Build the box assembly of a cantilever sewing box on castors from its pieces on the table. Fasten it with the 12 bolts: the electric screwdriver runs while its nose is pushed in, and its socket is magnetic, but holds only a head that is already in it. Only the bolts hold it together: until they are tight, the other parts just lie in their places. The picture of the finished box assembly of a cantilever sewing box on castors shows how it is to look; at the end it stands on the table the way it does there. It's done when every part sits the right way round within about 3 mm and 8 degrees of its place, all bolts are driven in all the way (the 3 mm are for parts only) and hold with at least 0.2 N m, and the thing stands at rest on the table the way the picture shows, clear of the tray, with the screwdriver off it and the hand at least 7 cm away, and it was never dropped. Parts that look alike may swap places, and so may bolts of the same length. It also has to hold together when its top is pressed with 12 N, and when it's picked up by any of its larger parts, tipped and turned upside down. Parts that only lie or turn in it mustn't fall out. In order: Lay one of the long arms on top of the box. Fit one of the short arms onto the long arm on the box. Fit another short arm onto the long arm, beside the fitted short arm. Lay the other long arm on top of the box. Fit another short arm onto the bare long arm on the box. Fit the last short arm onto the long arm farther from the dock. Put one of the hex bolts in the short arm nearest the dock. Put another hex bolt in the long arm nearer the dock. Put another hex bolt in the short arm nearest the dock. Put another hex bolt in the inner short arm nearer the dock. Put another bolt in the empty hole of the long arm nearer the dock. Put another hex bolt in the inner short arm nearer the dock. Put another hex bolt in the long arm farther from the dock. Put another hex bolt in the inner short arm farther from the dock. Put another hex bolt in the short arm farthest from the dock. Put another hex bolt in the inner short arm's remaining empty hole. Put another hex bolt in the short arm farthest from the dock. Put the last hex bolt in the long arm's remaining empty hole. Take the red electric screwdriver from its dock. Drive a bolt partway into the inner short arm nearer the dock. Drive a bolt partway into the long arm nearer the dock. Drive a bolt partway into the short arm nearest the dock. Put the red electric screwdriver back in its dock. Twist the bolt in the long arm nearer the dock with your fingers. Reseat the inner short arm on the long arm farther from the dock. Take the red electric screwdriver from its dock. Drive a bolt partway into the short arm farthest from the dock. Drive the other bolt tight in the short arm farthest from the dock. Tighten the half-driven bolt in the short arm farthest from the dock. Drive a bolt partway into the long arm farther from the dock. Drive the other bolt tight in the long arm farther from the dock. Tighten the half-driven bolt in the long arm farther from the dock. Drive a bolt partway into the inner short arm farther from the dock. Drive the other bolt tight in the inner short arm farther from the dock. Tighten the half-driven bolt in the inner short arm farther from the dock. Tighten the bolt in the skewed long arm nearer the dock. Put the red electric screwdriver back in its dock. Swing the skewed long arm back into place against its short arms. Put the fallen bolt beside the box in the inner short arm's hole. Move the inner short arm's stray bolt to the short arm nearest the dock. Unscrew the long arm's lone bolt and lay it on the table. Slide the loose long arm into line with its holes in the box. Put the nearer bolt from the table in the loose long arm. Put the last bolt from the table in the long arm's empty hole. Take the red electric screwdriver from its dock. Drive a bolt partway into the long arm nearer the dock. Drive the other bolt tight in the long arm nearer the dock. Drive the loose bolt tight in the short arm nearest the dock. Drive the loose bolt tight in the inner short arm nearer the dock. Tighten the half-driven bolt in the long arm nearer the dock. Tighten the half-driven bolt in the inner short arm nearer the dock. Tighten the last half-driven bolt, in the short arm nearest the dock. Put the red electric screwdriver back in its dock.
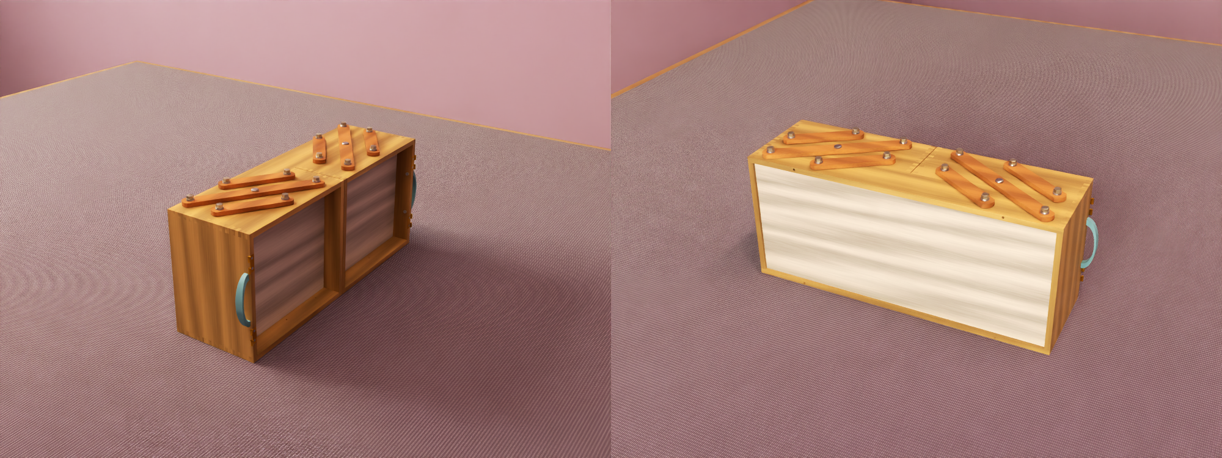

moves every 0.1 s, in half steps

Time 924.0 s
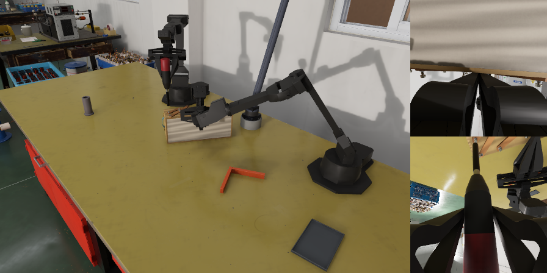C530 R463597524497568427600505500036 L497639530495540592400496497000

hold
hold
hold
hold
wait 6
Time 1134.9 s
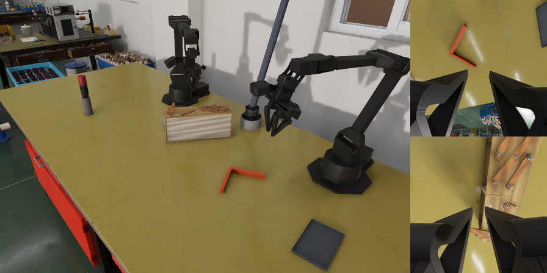C530 R486618548496600498536500407017 L550611440474595485518490402030

R574506437495556496500
R582510429495564496500
R582514429495564496500
R572516436495556496500
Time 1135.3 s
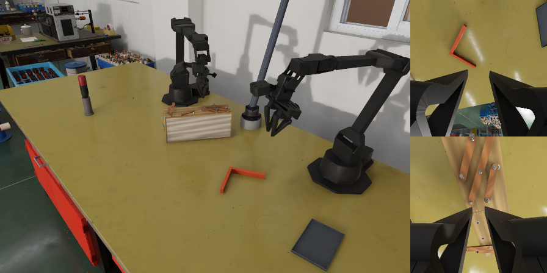C530 R498623537497600499497499400017 L550611440474595485518490402030

R560518450495542496500
R545516463495530498500
R531508474
R520498480493508497500
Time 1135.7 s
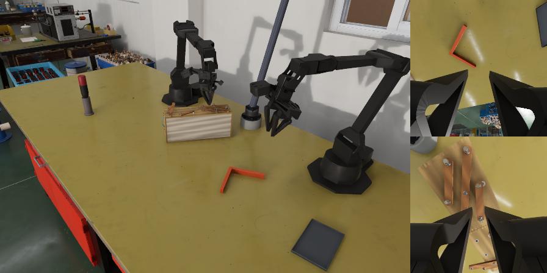C530 R504628532497600500480500402017 L550611440474595485518490402030

R513490486
hold
hold
hold
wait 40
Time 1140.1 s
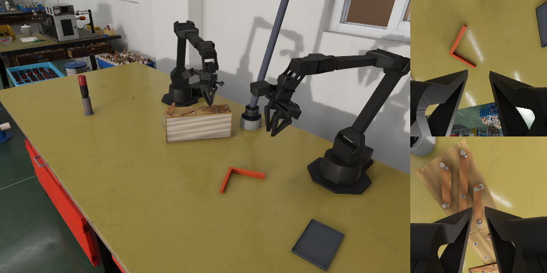C530 R505628531497600499480499402017 L551611440474595485519490402030

R504488495
R503494499496500500500
R502502501497500501500
R498512504499500502500
R498518504499500502500
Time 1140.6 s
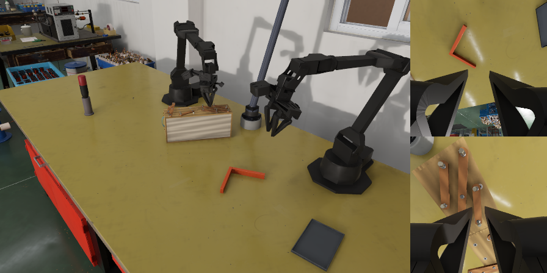C530 R504629531497600499479498402017 L551611440474595485519490402030

R501520503
R502518501
R502512501497500501500
R503508499
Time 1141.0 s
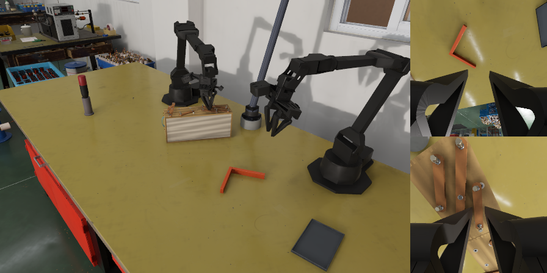C530 R504633532496600499479499402017 L551611440474595485519490402030

R504502500
hold
hold
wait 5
R504494500498500499492
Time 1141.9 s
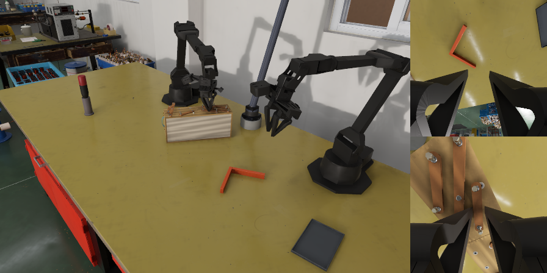C530 R504634531495600499479498402017 L551611440474595485519489402030

hold
hold
hold
hold
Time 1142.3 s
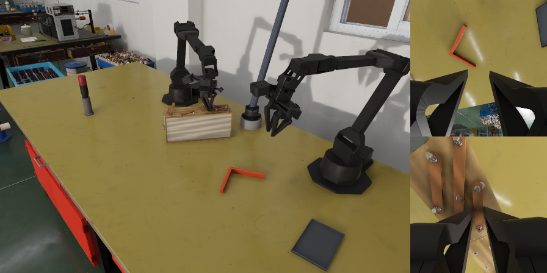C530 R504634531495600499479498402012 L551611440474595485519489402030

R504494500498500499496
hold
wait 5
R504486500496500498500
R503474497494500499500
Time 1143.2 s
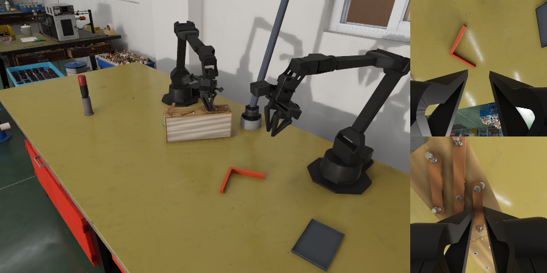C530 R504634531495600499479498402012 L551611440474595485519489402030

R504464495492500499500
R504454495490500498500
R507450494489502495500
R510448493489506495500
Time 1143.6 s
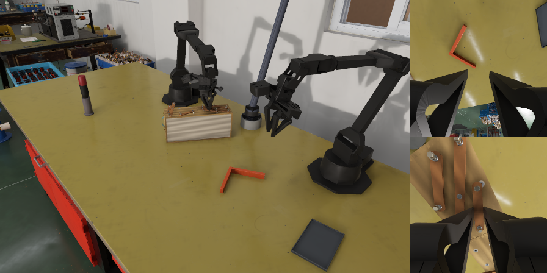C530 R503633532495600499479498402012 L551611440474595485519489402030

R511454494491514496500
R512464492494522495500
R514472493494524495500
R513480495495520496500
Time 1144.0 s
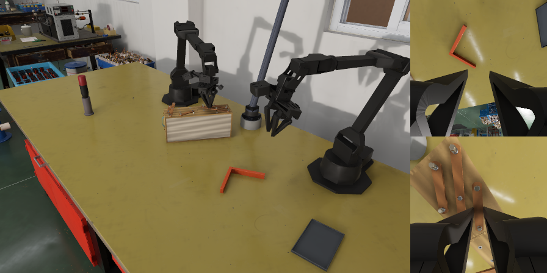C530 R504631531496600499467498405012 L551611440474595485519489402030

R511486494495514498500
hold
hold
hold
hold
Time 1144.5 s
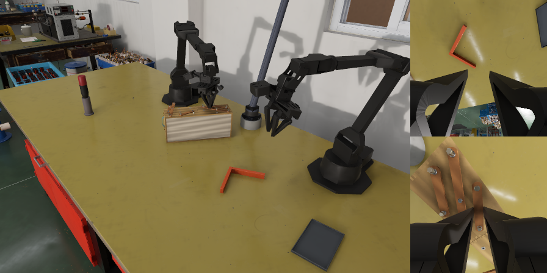C530 R504631531496600499463498407012 L551611440474595485519489402030

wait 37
R504486495496500498500
R503490499
R500492500
R498496499498500499500
R498498499498498499500
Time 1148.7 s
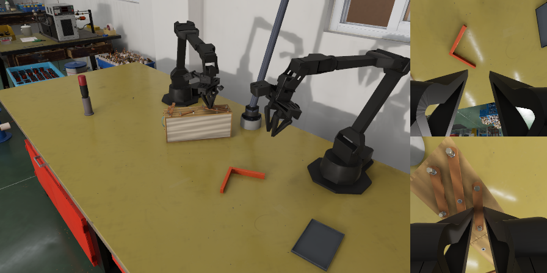C530 R504632531496600499463498407012 L551611440474595485519489402030

R499498497
R499500497
R499500497
R499500497
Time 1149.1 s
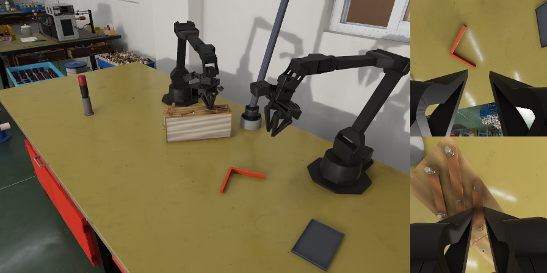C530 R504633531496600499464498407012 L551611440474595485519489402030

R499500497
R499500497
R499502497
hold
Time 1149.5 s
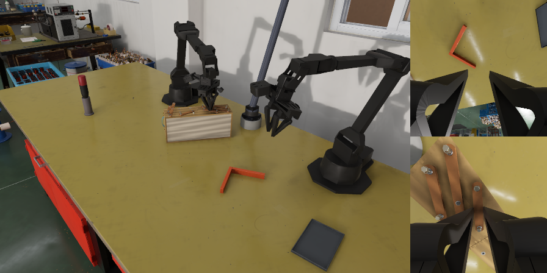C530 R504634531496600499464498407012 L551611440474595485519489402030

R498498499
R498496499
hold
hold
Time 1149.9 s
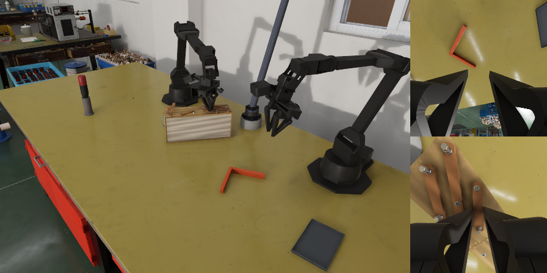C530 R504635531496600499464498407012 L551611440474595485519489402030

hold
hold
hold
hold
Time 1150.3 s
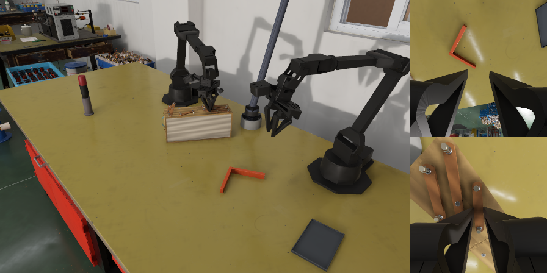C530 R504635531496600499464498407012 L551611440474595485519489402030

hold
hold
hold
hold
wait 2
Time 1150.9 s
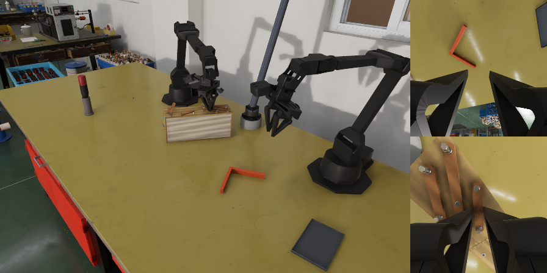C530 R504635531496600499464498407012 L551611440474595485519489402030

hold
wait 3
R499492497497498501514
R499492497497498501505
hold
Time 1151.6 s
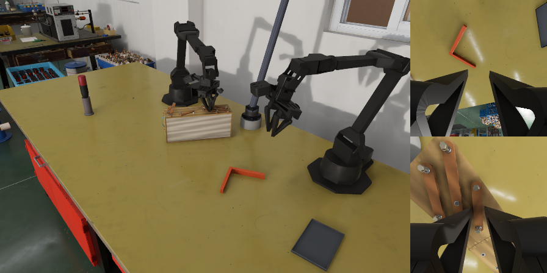C530 R504635531495600499464497407017 L551611440474595485519489402030

hold
R501484498496498498500
R503472497495498498500
R502460495493500497500
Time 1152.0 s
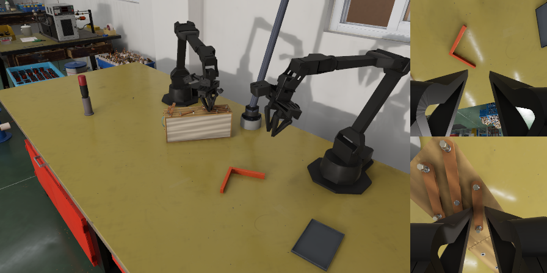C530 R504635531495600500464498407017 L551611440474595485519489402030

R502448495491500496500
R501436494
R498428495
R490424498
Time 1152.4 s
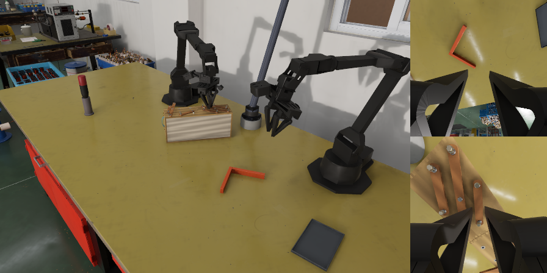C530 R504631532495600499464498407017 L551611440474595485519489402030

R479426504488500497500
R458428510487500501540
R438434516483500503540
R415448528483500508540
